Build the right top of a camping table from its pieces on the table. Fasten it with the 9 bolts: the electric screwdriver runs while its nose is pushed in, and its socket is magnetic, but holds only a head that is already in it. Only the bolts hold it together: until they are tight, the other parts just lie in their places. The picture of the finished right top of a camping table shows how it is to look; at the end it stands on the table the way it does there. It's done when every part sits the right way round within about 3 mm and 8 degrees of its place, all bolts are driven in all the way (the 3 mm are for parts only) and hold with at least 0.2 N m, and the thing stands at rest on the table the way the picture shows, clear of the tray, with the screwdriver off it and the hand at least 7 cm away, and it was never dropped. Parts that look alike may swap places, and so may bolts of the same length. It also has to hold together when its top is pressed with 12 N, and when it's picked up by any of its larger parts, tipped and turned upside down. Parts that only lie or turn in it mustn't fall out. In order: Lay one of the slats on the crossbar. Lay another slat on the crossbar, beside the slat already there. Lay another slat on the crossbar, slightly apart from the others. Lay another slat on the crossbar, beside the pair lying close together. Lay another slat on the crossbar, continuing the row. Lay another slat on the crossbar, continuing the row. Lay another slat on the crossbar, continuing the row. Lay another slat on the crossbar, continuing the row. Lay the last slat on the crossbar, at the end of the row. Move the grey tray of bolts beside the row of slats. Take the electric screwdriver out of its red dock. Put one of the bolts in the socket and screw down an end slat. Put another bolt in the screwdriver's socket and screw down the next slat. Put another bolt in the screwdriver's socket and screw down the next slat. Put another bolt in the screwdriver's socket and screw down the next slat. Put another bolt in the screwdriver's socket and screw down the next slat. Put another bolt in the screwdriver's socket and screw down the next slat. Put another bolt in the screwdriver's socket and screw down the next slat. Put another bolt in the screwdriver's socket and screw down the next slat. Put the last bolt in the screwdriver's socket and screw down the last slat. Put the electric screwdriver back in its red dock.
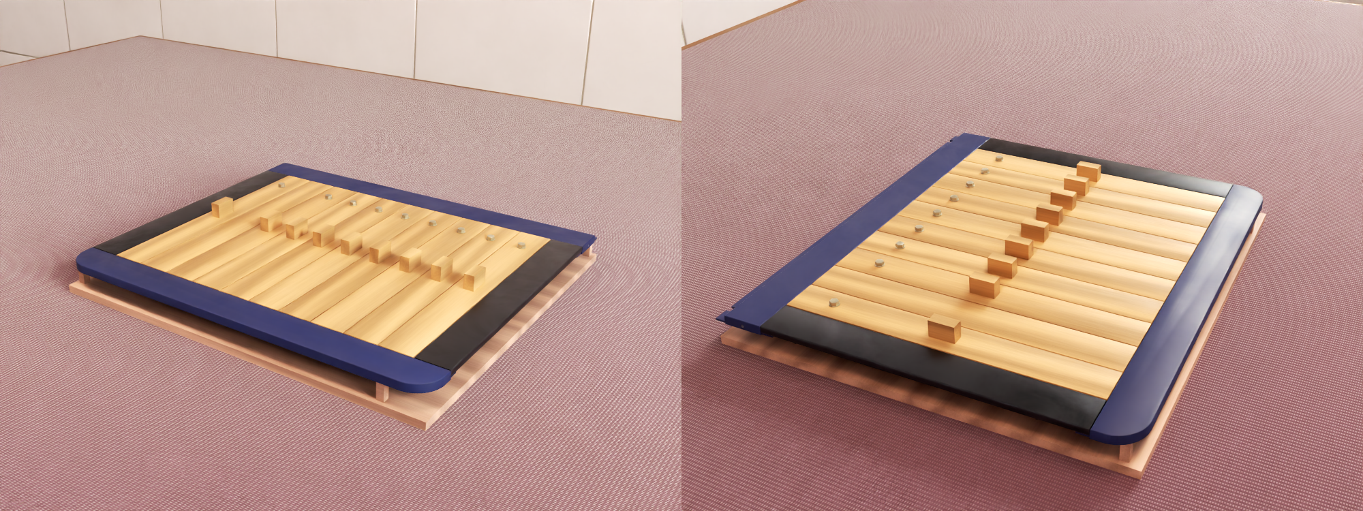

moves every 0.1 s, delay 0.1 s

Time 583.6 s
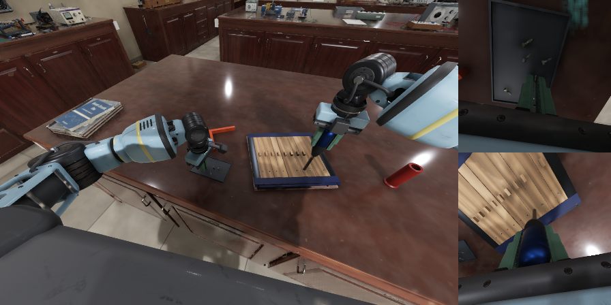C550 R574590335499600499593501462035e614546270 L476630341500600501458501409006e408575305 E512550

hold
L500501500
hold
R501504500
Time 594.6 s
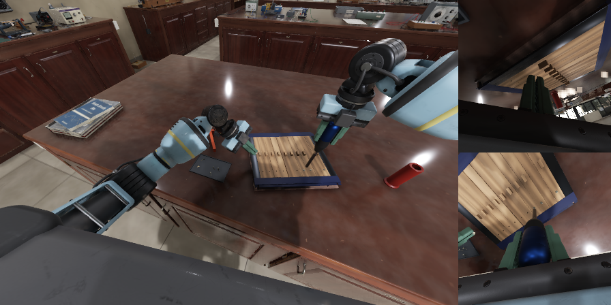C550 R574584334500600499593500462035e614543270 L529615350570571490552459575002e437591301 E512550

L527499506465469491500
L521501505472478493500
L511503503484488496500
L504503501494495499500
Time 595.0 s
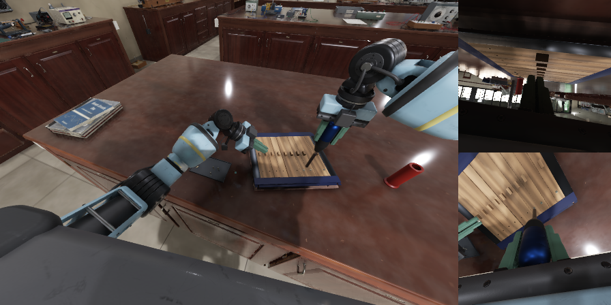C550 R574584334500600499593500462035e614543270 L539615352581558490514498599002e446594298 E512550

hold
hold
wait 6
R499498500
R495496505501500504500
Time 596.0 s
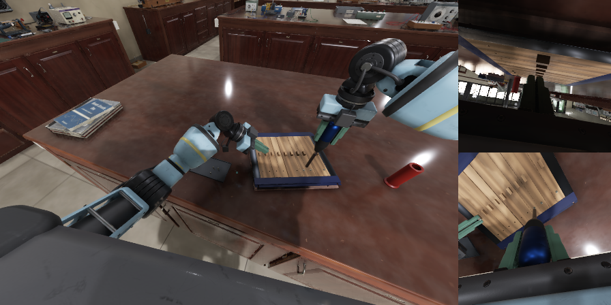C550 R574584334500600499593500462035e614543270 L540616352581557490512500599002e447594298 E512550

R490492511501500508500
R482488519501500514500
R475484527503500519500
R473484529503500521500
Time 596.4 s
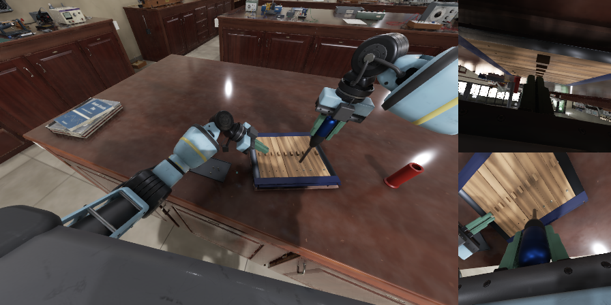C550 R570581339487599500592512462035e611543272 L540616352581557490512500599002e447594298 E512550

R474487526503500520500
R480496519502500514500
R487504511501500507500
R492507505501500503500
